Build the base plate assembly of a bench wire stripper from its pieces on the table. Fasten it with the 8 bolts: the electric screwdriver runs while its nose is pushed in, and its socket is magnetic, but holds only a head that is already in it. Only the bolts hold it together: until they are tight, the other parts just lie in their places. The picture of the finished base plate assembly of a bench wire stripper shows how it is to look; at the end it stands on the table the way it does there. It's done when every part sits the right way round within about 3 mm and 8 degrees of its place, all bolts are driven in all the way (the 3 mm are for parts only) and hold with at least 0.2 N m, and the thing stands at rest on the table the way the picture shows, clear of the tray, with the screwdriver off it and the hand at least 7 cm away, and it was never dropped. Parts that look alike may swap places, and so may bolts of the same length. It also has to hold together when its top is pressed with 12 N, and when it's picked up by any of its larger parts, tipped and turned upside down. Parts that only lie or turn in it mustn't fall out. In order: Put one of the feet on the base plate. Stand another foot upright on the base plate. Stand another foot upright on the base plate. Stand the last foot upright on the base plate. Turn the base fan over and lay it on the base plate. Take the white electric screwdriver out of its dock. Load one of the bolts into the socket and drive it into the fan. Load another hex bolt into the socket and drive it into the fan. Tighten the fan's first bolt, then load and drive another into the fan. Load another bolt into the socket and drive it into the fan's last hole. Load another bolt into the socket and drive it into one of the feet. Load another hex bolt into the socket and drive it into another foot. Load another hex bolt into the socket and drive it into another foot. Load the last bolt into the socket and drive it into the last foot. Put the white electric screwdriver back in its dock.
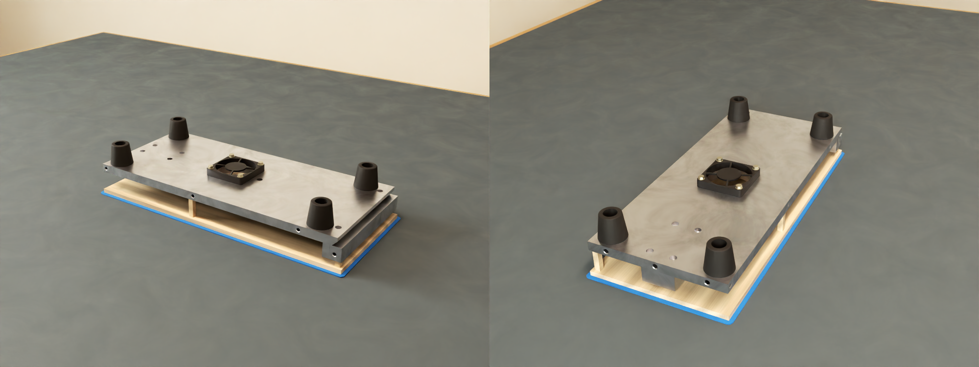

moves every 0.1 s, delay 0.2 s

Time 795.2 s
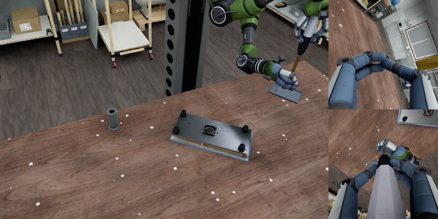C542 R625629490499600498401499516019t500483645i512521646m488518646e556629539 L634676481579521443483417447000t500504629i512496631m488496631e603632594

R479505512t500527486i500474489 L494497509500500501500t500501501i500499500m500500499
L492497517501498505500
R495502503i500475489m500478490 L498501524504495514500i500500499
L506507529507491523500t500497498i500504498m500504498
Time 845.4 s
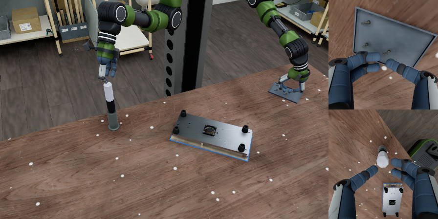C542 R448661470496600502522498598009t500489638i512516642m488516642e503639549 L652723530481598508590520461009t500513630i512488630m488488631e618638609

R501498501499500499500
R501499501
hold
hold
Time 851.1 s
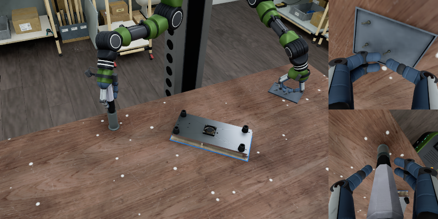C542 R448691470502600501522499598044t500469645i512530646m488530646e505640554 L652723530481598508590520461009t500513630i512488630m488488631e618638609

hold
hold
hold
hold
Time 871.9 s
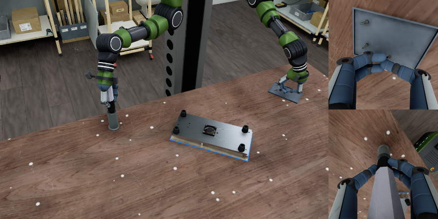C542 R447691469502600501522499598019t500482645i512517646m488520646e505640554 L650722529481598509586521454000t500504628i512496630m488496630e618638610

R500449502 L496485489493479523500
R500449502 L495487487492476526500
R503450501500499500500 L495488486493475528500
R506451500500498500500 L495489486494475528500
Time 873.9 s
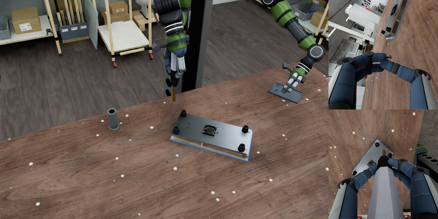C542 R517649463501600502450499587019t500482645i512517646m488520646e517640549 L637702504442514420474590534000t500503628i512497630m488496630e632633603

R564487501500482499500 L490489486512482531500
R564488502500483499500 L491488487512483532500
R565488502500483499500 L490488487513483532500
R565488503500482499500 L490488487513484532500
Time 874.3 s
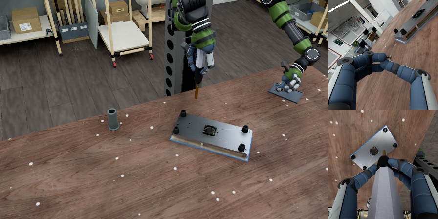C542 R538645463501600502433499574019t500482645i512517646m488520646e521639545 L634698499457507410437569535000t500503628i512497630m488496630e631633603

R565487504500482499500 L490487486513485532500
R564486507499482499500 L490487486513486533500
R564486509499482499500 L490487486514488534500
R563485509499482500500 L490487487514489534500
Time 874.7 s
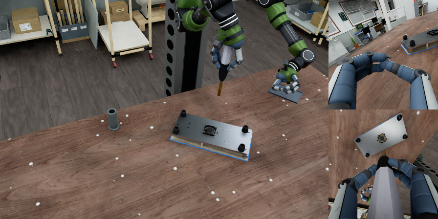C542 R560642464500600502419499559019t500482645i512517646m488520646e528637540 L631694493472507404411535529000t500503628i512497630m488496630e628634603

R563484509500482500500 L491487487513489534500
R563485510500482499500 L491487487513490534500
R563485511500481499500 L490487486512491535500
R562485513500481499500 L490487486512492535500
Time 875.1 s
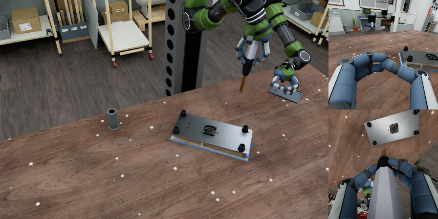C542 R581637467500600502409499541019t500482645i512517646m488520646e536634535 L628690488480513403402493519000t500503628i512497630m488496630e625635603

R562485514499481500500 L491486486512493535500
R562485515499481499500 L492486485511494536500
R562485516499480499500 L491485485510494536500
R561484516499480499500 L491486485510495536500
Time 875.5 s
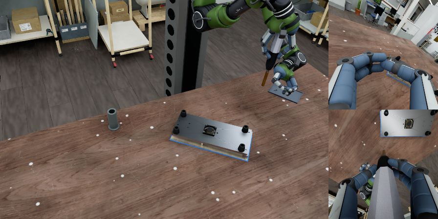C542 R602633471499600501402499520019t500482645i512517646m488520646e547629531 L626686483482519404412452507000t500503628i512497630m488496630e624634601

R554485514500482499500 L491488487509496533500
R543487512500485499500 L493490490507497528500
R527491508500490499500 L495493494504498519500
R513494505
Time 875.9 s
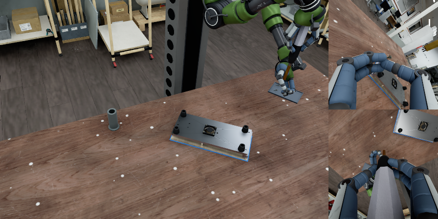C542 R621629476499600501400499498019t500482645i512517646m488520646e557623528 L623682478479522405437422496000t500503628i512497630m488496630e622633597

hold
hold
L499498501
hold
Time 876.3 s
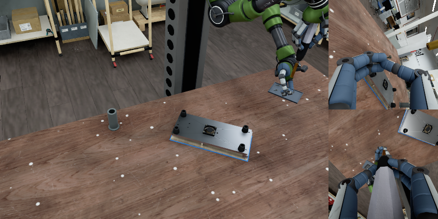C542 R624628477500600501400500494019t500482645i512517646m488520646e559622528 L622682477478521405444417495000t500503628i512497630m488496630e622632596

hold
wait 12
Lt500499500m500502499
hold
Li500499500
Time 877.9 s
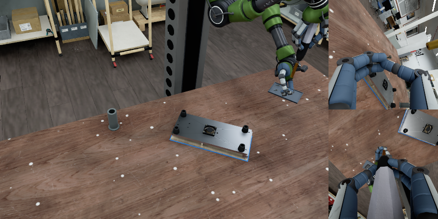C542 R624628477500600501400500494019t500482645i512517646m488520646e559622528 L622682477478521405444417495000t500503628i512497630m488496630e622632596

Lt500500501m500501499
hold
hold
hold
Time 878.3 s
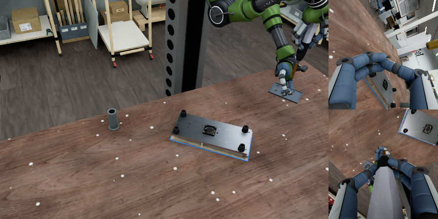C542 R624628477500600501400500494019t500482645i512517646m488520646e559622528 L622682477478521405444417495000t500504628i512496630m488495631e622632596

hold
Lm500501500
hold
hold
Lt500501500
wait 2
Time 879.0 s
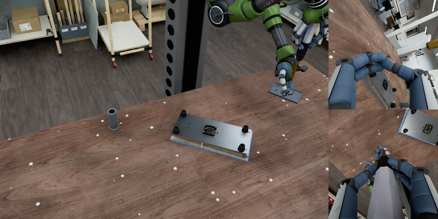C542 R624628477500600501400500494019t500482645i512517646m488520646e559622528 L622682477478521405444417495000t500504629i512496630m488495631e622632596

hold
Lt500499500
hold
hold
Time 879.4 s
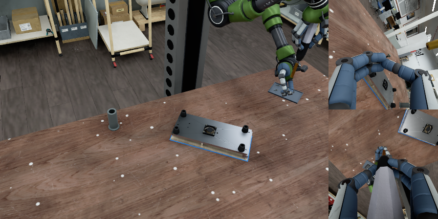C542 R624628477500600501400500494019t500482645i512517646m488520646e559622528 L622682477478521405444417495000t500505629i512496630m488495631e622632596

Li500501500m500502499
hold
hold
hold
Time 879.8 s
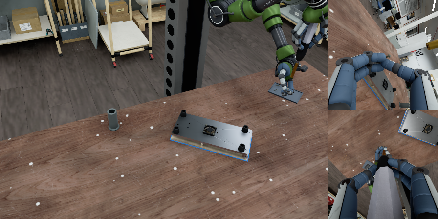C542 R624628477500600501400500494019t500482645i512517646m488520646e559622528 L622682477478521405444417495000t500504629i512496630m488495631e622632596

hold
hold
Rt500527487
hold
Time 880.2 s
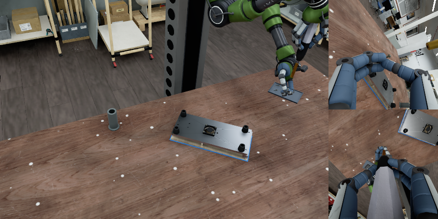C542 R624628477500600501400500494019t500482645i512517646m488520646e559622528 L622682477478521405444417495000t500504629i512496630m488496631e622632596

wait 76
R500499501500501501500
R502506499500507502500
R504513497501513503500
R505519495502518503500
R505521495503520504500
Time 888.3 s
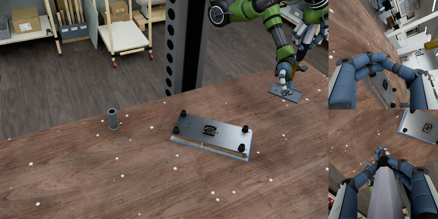C542 R625630476498600501400498500019t500482645i512517646m488520646e559622528 L622682477478521405444417495000t500504629i512496630m488496631e622632596

R505520494503520504500
R504519495502519504500
R503514497501513503500
R501509499500507501500
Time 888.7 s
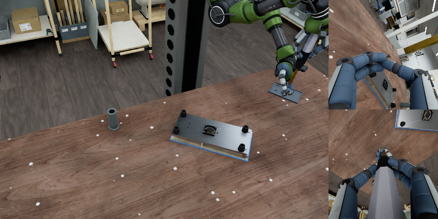C542 R627637474494600506403493523019t500482645i512517646m488520646e560623529 L622682477478521405444417495000t500504629i512496630m488496631e622632596

R500505501500503500500
R499502501 L499498502
R499501501
R499500501
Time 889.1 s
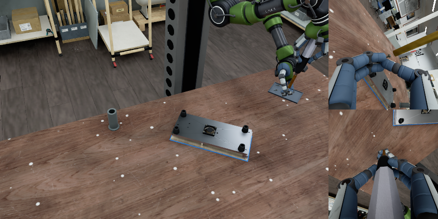C542 R627640473494600507405492529019t500482645i512517646m488520646e560623530 L622682477478521405444417495000t500504629i512496630m488496631e622632596

hold
hold
hold
hold
hold
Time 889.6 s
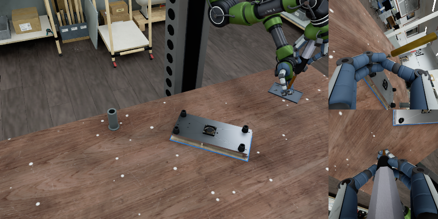C542 R627641473494600507405492529019t500482645i512517646m488520646e560623530 L622681477478521405444417495000t500504629i512496630m488496631e622633597

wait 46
R499499502
R499500502
hold
hold
hold
hold
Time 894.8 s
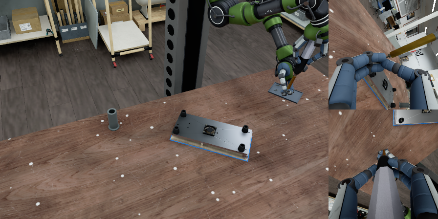C542 R627641473494600507405492529019t500482645i512517646m488520646e559624530 L622681477478521405444417495000t500504629i512496630m488496631e622633597

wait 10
R500499502
R499500502
hold
hold
hold
R500499502
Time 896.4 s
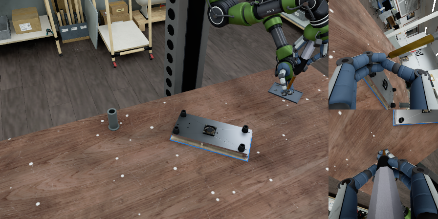C542 R627642474494600507405492529019t500482645i512517646m488520646e559624531 L622681477478521405444417495000t500504629i512496630m488496631e622633597

R500499502500496500500
R500499502500492500500
R500498501500498500500
R499498501500508500500
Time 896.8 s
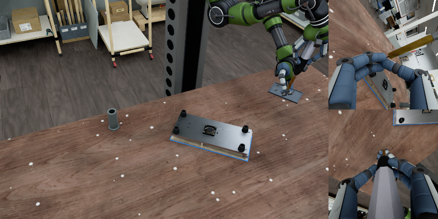C542 R627642474494600506404492526019t500482645i512517646m488520646e559624531 L622681477478521405444417495000t500504629i512496630m488496631e622633597

R499498501500509500500
R499497501500503500500
R500495501500498500500
R500492501
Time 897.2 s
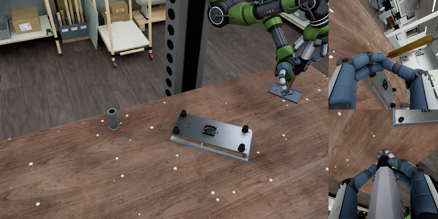C542 R627642474494600507405492531019t500482645i512517646m488520646e559624531 L622681477478521405444417495000t500504629i512496630m488496631e622633597

R501488500
R501485500
R501484500
R500485501 Lm500501499
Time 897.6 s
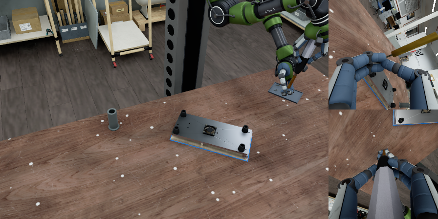C542 R627639473494600507405492529019t500482645i512517646m488520646e560623530 L622681477478521405444417495000t500504629i512496630m488496631e622633597

R499489501
hold
hold
hold
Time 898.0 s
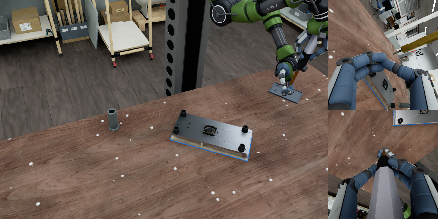C542 R627636473494600507405492529019t500482645i512517646m488520646e561622529 L622681477478521405444417495000t500504629i512496630m488495631e622633597

hold
hold
hold
hold
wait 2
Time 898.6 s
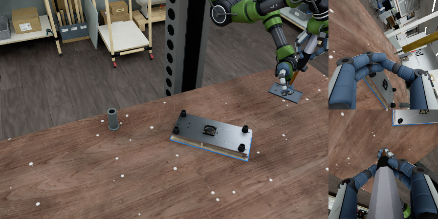C542 R627636473494600507405492529019t500482645i512517646m488520646e561622529 L622681477478521405444417495000t500504629i512496630m488495631e622633597

hold
hold
hold
hold
hold
hold
hold
Ri500476488
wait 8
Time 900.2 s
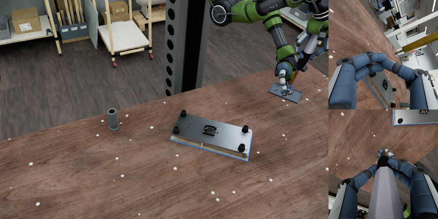C542 R627636473494600507405492529019t500482645i512517646m488520646e561622529 L622681477478521405444417495000t500504629i512496630m488495631e622633597

hold
hold
hold
hold
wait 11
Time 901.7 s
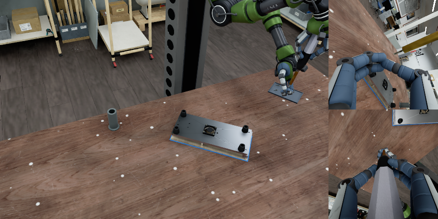C542 R627636473494600507405492529019t500482645i512517646m488520646e561622529 L622681477478521405444417495000t500504629i512496630m488495631e622633597

hold
hold
hold
hold
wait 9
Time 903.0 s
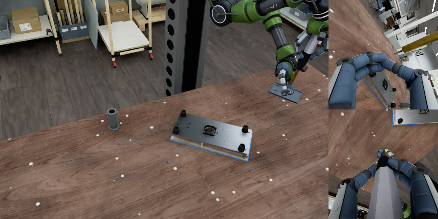C542 R627636473494600507405492529019t500482645i512517646m488520646e561622529 L622681477478521405444417495000t500504629i512496630m488495631e622633597

hold
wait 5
Ri500477489
hold
hold
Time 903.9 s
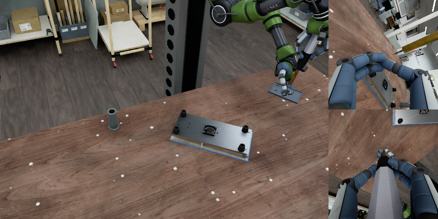C542 R627636473494600507405492529019t500482645i512517646m488520646e561622529 L622681477478521405444417495000t500504629i512496630m488495631e622633597

hold
hold
hold
hold
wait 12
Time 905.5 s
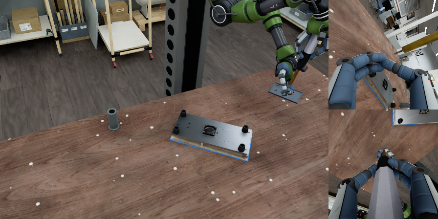C542 R627636473494600507405492529019t500482645i512517646m488520646e561622529 L622681477478521405444417495000t500504629i512496630m488495631e622633597

hold
hold
hold
hold
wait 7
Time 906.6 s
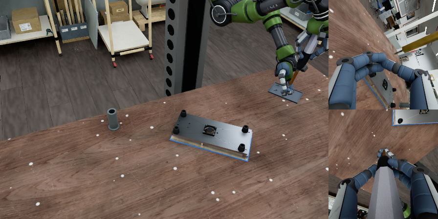C542 R627636473494600507405492529019t500482645i512517646m488520646e561622529 L622681477478521405444417495000t500504629i512496630m488495631e622633597

hold
hold
hold
hold
hold
Rm500475488
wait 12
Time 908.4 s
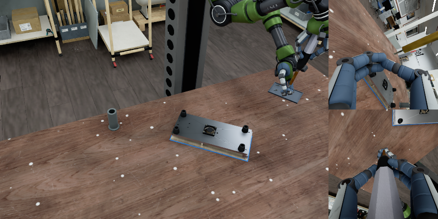C542 R627636473494600507405492529019t500482645i512517646m488520646e561622529 L622681477478521405444417495000t500504629i512496630m488495631e622633597

hold
hold
hold
hold
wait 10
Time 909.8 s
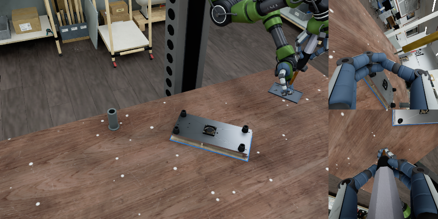C542 R627636473494600507405492529019t500482645i512517646m488520646e561622529 L622681477478521405444417495000t500505629i512496630m488495631e622633597

Lt500501500
Lt500502500i500498500m500499499
Lt500506501i500494501m500495500
Lt500508501i500492501m500492500
Lt500507500i500493500
hold
Li500498500
hold
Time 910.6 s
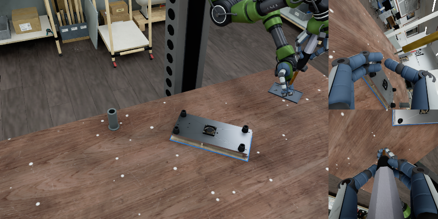C542 R627636473494600507405492529019t500482645i512517646m488520646e561622529 L622681477478521405444417495007t500513630i512489631m488488631e622633597

R498498500 L500499502
R491501494499502500500 L502497509
R482504487499505500500 L504496517500500498500
R470512478498508499500 L504497522498500493500
R461520472498511499500 L504499523496500486500
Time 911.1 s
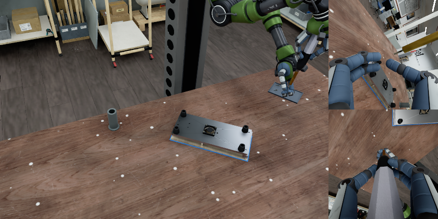C542 R626636472494600506405492530019t500482645i512517646m488520646e560622528 L623681478478521405444417495009t500514629i512488631m488487631e622634600

R454527468498512499500 L504504521494501477500
R452529465498513499500 L504508519492502470500
R452529464497513498500 L504511518490503466500
R453528463497513498500 L505512517489503464500
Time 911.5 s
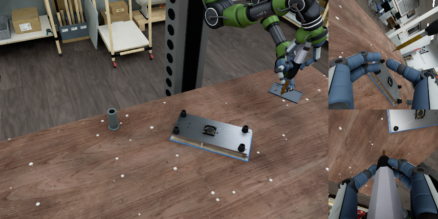C542 R613643462496600505409494542019t500482645i512517646m488520646e551626528 L624682485481521404430428498009t500514629i512488631m488487631e620637608

R454529465497513499500 L504512517488504464500
R454530466497513499500 L505512518488505464500
R454530467497512499500 L504511518487507465500
R454529467497512499500 L504511517487507465500
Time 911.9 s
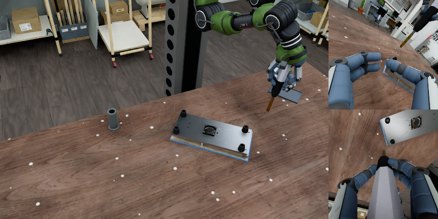C542 R598654449498600503417497555019t500482645i512517646m488520646e543629528 L626686490486516402407463508009t500514629i512488631m488487631e620638611

R457528469497511499500 L505512517486508466500
R462529473497510499500 L505512517486509466500
R474531482498507500500m500476489 L506512517486510466500
R486531492499504500500 L506513517486511466500
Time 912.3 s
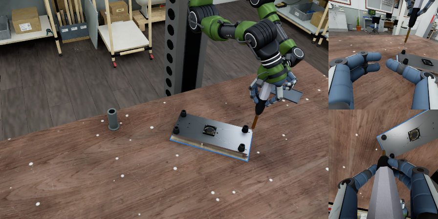C542 R583664437500600501425500566019t500482645i512517646m488520645e537630527 L627690496482507402402505518009t500514629i512488631m488487631e622638612

R495524499 L507513518486512467500
R499514502 L507512518486513467500
R501506502 L507511517487514468500
R501503502 L506510517487515468500
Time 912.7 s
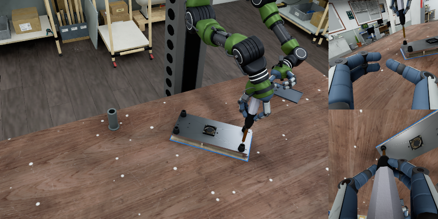C542 R578675434500600500428500569019t500482645i512517646m488520646e536630527 L629695501471501404415545526009t500514629i512488631m488487631e624638612

R500502501 L506510517487516468500
R500501501 L506510517487517469500
L506510517488518469500
L506510517488518469500
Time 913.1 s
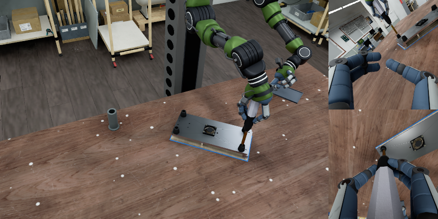C542 R578677434500600500428500569019t500482645i512517646m488520646e536630527 L631698507455500411443577529009t500514629i512488631m488487631e626638612

L506509516489519469500
L506510516489520470500
L506509516490521470500
L506510516491522470500
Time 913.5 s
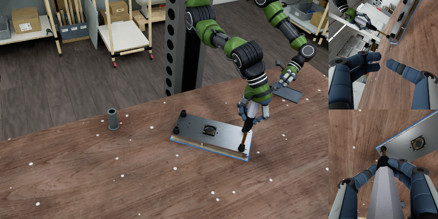C542 R578677434500600500428500569019t500482645i512517646m488520646e536630527 L633702513438509422481595526009t500514629i512488631m488487631e627638612

L506510515492523470500
L506510515492523471500
L506509516493524472500
L506509516494524472500
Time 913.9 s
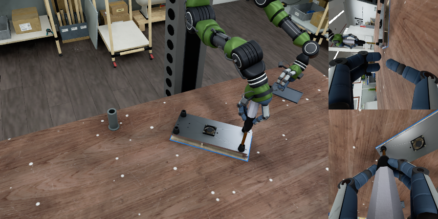C542 R578677434500600500428500569019t500482645i512517646m488520646e536630528 L635706518426526438520597516009t500514629i512488631m488487631e626638613

L505509516496525471500
L505508516497525471500
L504508515498525472500
L504508515499525472500
